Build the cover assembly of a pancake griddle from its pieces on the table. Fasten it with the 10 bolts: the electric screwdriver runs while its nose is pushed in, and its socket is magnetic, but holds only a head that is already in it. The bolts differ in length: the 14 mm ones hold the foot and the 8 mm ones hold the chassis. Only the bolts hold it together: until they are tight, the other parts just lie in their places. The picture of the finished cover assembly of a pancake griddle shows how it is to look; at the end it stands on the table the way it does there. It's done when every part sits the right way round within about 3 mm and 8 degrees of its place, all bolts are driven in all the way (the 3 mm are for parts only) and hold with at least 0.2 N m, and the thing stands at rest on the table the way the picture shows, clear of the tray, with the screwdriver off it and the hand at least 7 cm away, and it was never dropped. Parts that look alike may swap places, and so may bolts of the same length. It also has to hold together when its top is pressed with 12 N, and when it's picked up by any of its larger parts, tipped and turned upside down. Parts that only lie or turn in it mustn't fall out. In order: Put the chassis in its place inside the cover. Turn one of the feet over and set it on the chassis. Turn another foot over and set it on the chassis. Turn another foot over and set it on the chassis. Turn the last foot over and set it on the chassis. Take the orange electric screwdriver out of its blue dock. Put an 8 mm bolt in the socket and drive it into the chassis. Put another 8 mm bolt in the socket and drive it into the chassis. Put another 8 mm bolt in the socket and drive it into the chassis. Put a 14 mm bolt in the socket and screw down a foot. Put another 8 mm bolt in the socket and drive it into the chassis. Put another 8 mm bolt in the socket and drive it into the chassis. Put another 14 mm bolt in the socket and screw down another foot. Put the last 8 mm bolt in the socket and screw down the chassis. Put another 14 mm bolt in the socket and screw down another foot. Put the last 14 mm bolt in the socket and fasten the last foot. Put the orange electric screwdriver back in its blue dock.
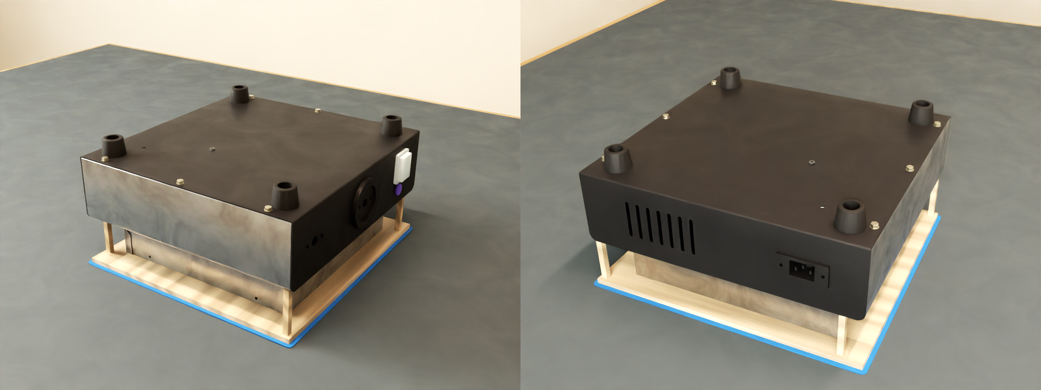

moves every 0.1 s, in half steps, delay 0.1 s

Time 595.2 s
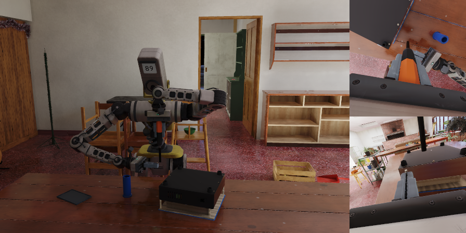C513 R479645611597500474474500403002e362629656 L481603602501600499400501507027e553557605

L486502559
L490502538
L494498520
L497498508
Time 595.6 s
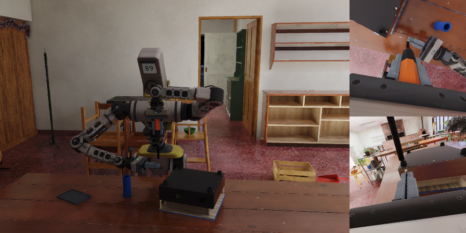C513 R479645611597500474474500403002e363629656 L479603613501600500400501507027e550554606

hold
hold
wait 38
R500500500500500500509
hold
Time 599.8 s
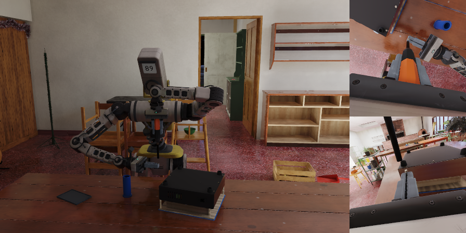C513 R479645611597500474474500403002e363629656 L478603614501600500400501507027e549554606

hold
hold
hold
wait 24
L497502497
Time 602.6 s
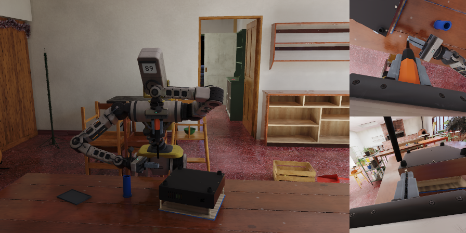C513 R479645611597500474474500403003e363629656 L478603614501600500400501507027e549554606

L494506494
L494512494
L496518493
L499520496
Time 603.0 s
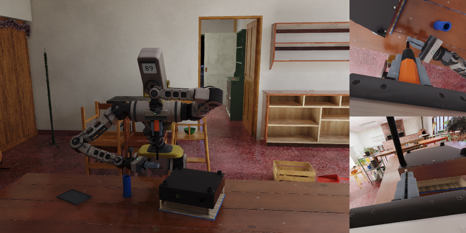C513 R479645611597500474474500403003e363629656 L478605613501600500400501507027e549555605

L500520497
L500516497
L499512499
L499508501
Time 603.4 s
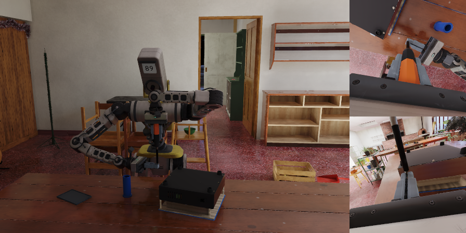C513 R479646611596501474474500403003e363629656 L477609612501600500400501507027e549557604

L500504503
L501498501
L503494500
L504496499
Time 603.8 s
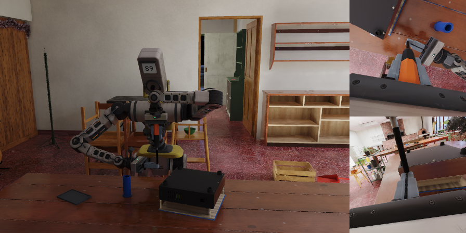C513 R479645611597501474474500403003e363629656 L477610612501600500400501507027e549557604

hold
L503504500
L501510499
L501512501
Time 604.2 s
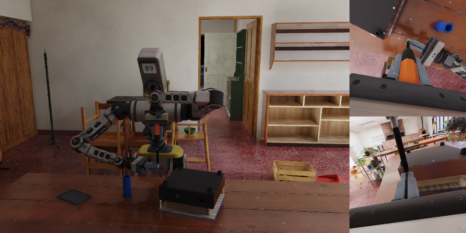C513 R479646611597501474474500403003e363629656 L478610612500600500400500507027e549557604

L500512503
L500510503
L501508501
hold
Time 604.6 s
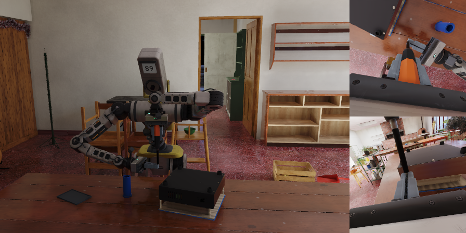C513 R479646611596501474474500404003e363629656 L478611612501600500400501506027e549558604

R501494501 L501502499
R501494501499498499509 L500498500
L500496500
L500498500
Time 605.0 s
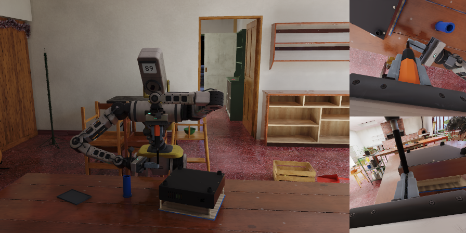C513 R479645611597501474474499403003e363629656 L478610612501600500400501506027e549558604

L500500500
hold
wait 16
R500500500500500500514
R500500500500500500505 L500500500
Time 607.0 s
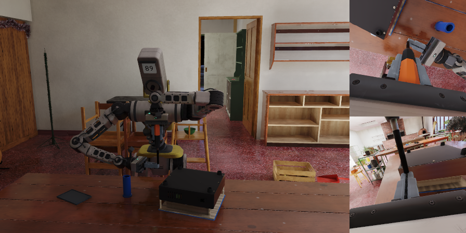C513 R479645611597501474474499403003e363629655 L478610612501600500400501507027e549558604

R500498500500500500507 L500498500
L499496499
hold
L499496501
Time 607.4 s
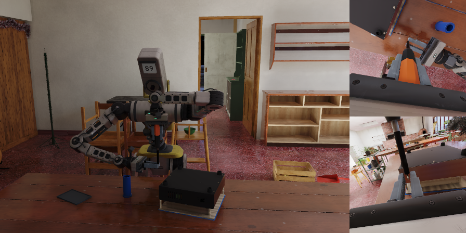C513 R479645611597501475475499403013e362629655 L478610612501600500400501507027e549558604

hold
L500494500
L500490500
R497502500 L508480500
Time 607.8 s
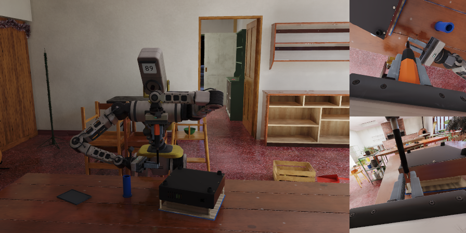C513 R479645611597501474474500403013e362629655 L478609612501600500400501507027e549557604

R493500501 L521472499
R479500507 L545470497
R456498513503500500500 L565476497
R428494512514502509500e446430522 L581484496
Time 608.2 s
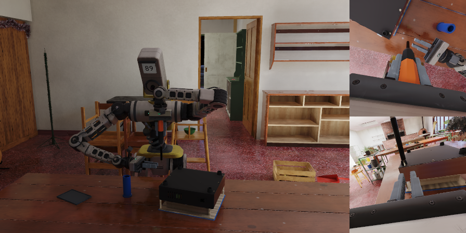C513 R476645612597501474474500403013e361628657 L485604612500600500400500507027e554556606

R409486508523502517500 L583494493e582516540
R418484497527502521500 L565502495
R438484491528504520500 L542508497
R449486488527504519500e479424507 L531510497
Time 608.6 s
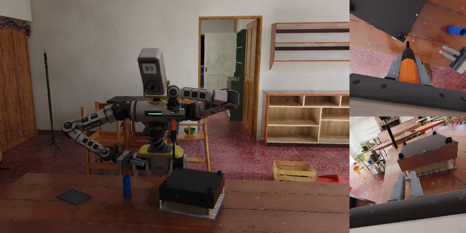C513 R459643613595517474472512405013e350609661 L500604611500600500400500506027e570560614

R451486487525504520500 L528510497
R449484486527506521500e487432515 L521508499
R446482486528508520500 L513506499
R443484488528508520500e491456528 L507504499
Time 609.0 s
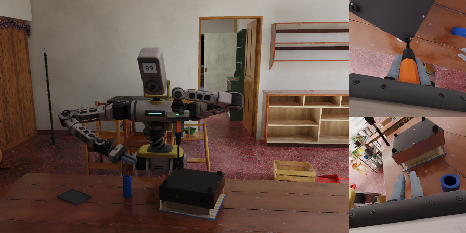C513 R448639610590535475465526410013e346593663 L505606610501600500400501507027e575562617

R439484490530510524500 L507504499
R432480494534514528500
R426476497537520531500e494492545 L501498501
R414476504542524537500
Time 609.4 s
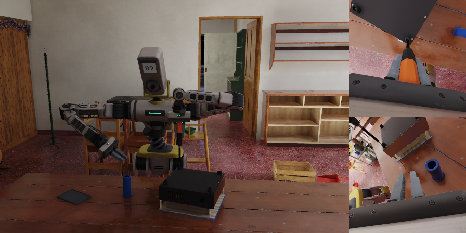C513 R434635609580556478452538421013e344585671 L507607610501600500400501507027e577563617

R401474508546530544500
R392468508545536548500
R390466505541540550500
R388464501537540548500
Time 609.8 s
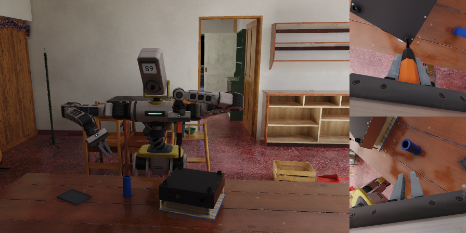C513 R416630610557581484427540444013e344584678 L506607610501600500400501507027e577563618

R388462498534540548500
R393462497528540548500
R400462495524540547500
R421468497517532537500e504472476
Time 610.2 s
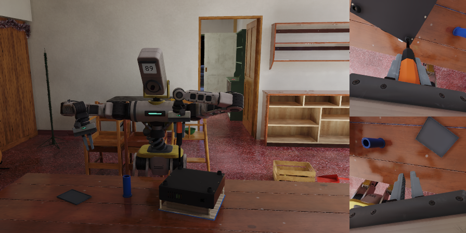C513 R392622610522597493404520478013e344581675 L506607610501600500400501507027e577563618

R445476498511520526500
R470486501506510514500
R489496500
hold
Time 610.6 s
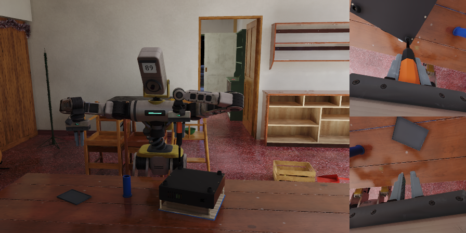C513 R379617610501600500400501497013e345577672 L506607610501600500400501507027e577563617

hold
hold
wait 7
L501502496
L501506493
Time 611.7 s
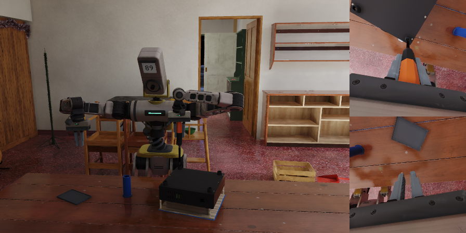C513 R379617609501600500400501496013e345577671 L506607610501600500400501507027e577563617

L500510494
L500512497
L501512499
L500512500
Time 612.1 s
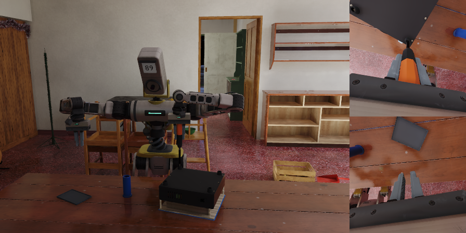C513 R379617609501600500400501496013e345577671 L507609609501600500400501507027e577564617

L500510500
L500508500
L500506500
L501508499
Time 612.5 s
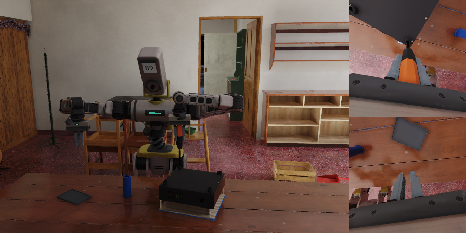C513 R379617610501600500400501496013e345577671 L507611609501600500400501507027e577565617

hold
hold
hold
hold
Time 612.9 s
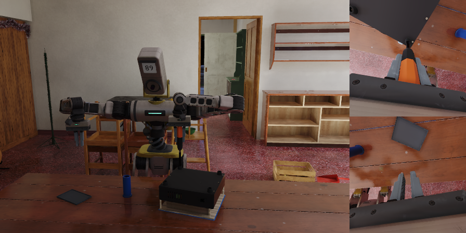C513 R379617609501600500400501496013e345577671 L507612609501600500400501507027e577566617

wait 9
L499498499
L497498497
L497500497
L497500497
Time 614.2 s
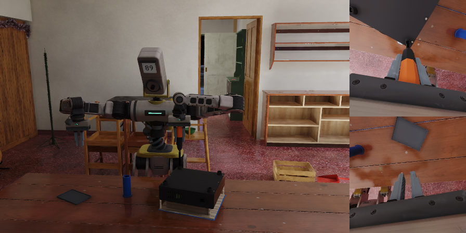C513 R379617609501600500400501496013e345577671 L506612608501600500400501507027e577566617

hold
L500498500
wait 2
L500500500
L500502500
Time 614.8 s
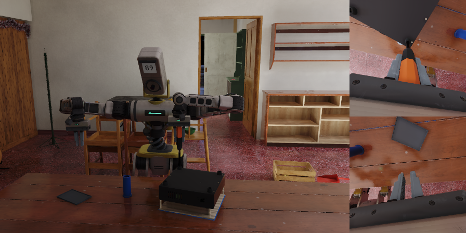C513 R379617609501600500400501496013e345577671 L506612608501600500400501507027e577566617

L500504500
L500504500
hold
L503502500
hold
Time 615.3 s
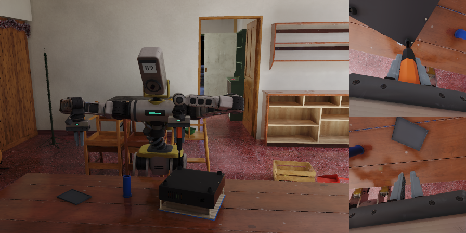C513 R379617609501600500400501496013e345577671 L506613608501600500400501507027e577566616

L504502501
hold
L500504503
L497502503
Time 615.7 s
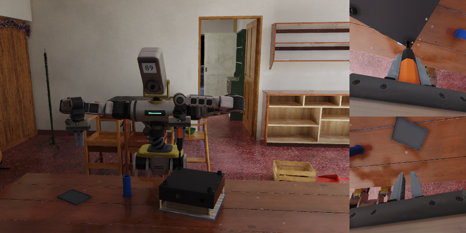C513 R379617609501600500400501496013e345577671 L507613608500600500400500507027e578566617

hold
L497502500
L497502497
L499502496
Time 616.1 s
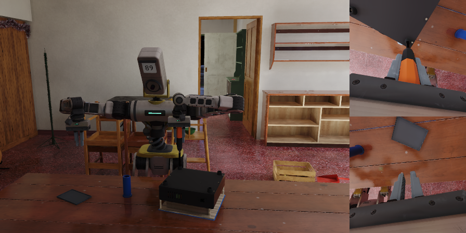C513 R379617609501600500400501496013e345577671 L506613608501600500400501506027e577566616

hold
L503502497
L504502501
L504502504
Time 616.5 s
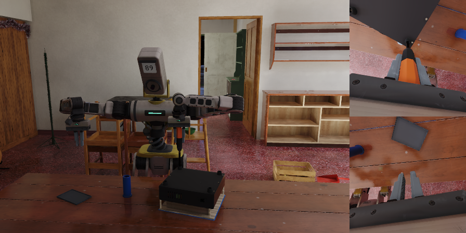C513 R379617609501600500400501496013e345577671 L506613608501600501400501507027e577566616

L501502504
L500502503
L499504501
L499506501
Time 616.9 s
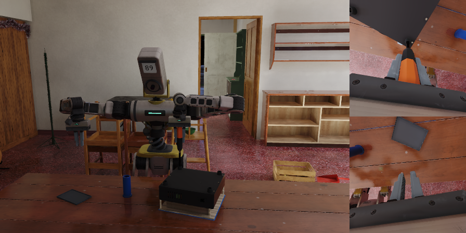C513 R379617609501600500400501496013e345577671 L507613608500600499400500506027e578566617

L499510501
L500510500
hold
hold
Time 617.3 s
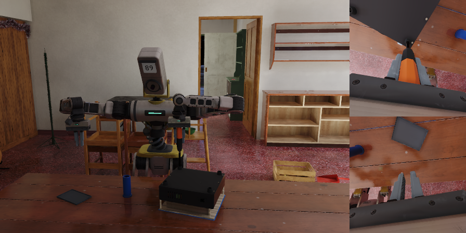C513 R379617609501600500400501496013e345577671 L507613608501600499400501507027e577566617

hold
hold
hold
hold
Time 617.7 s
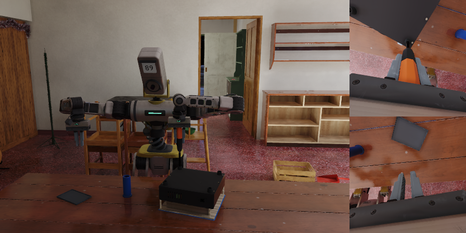C513 R379617610501600500400501496013e345577671 L507613608501600500400501506027e577567617

hold
hold
hold
hold
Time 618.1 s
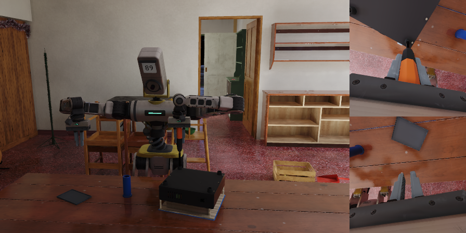C513 R379617610501600500400501496013e345577671 L507614608501600500400501506027e577567617

hold
hold
hold
hold
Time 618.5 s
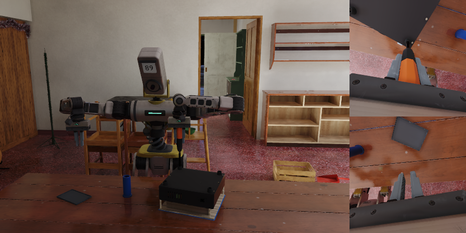C513 R379617609501600500400501496013e345577671 L507614608501600500400501506027e577567617

hold
hold
L499508501
L500510500
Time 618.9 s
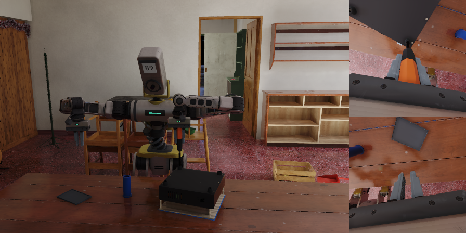C513 R379617609501600500400501496013e345577671 L507614608501600500400501506027e577567617

L500510500
hold
hold
hold
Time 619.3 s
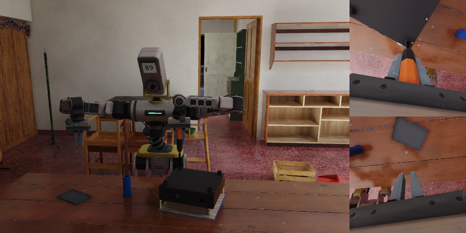C513 R379617610501600500400501496013e345577671 L507614608501600500400501506027e577567616

hold
hold
hold
hold
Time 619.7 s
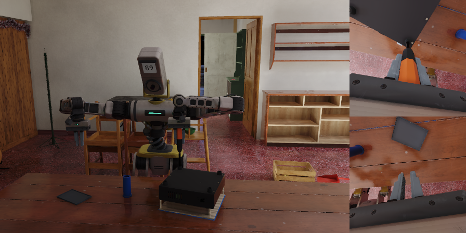C513 R379617610501600500400501496013e345577671 L507614608501600500400501506027e577567616

hold
hold
hold
hold
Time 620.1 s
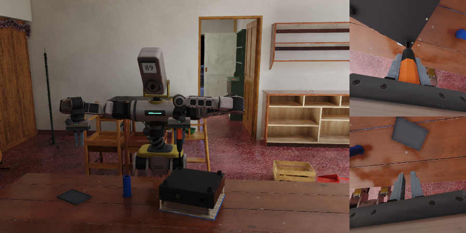C513 R379617610501600500400501496013e345577671 L507614608501600500400501506027e577567616

hold
hold
hold
hold
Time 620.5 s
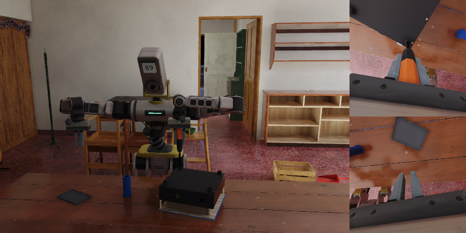C513 R379617610501600500400501496013e345577671 L507614608501600500400501506027e577567616

hold
hold
hold
hold
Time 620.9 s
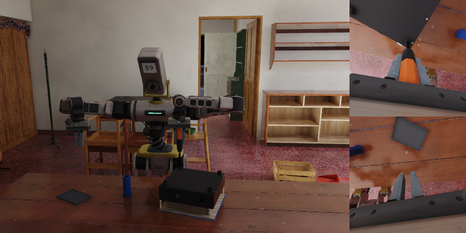C513 R379617609501600500400501496013e345577671 L507614608501600500400501506027e577567616

hold
hold
hold
hold
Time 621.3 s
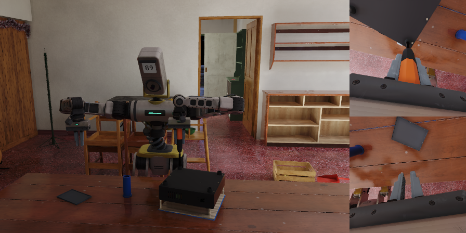C513 R379617609501600500400501496013e345577671 L507614608501600500400501506027e577567616

hold
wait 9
L501500501
L501488501
L499478501
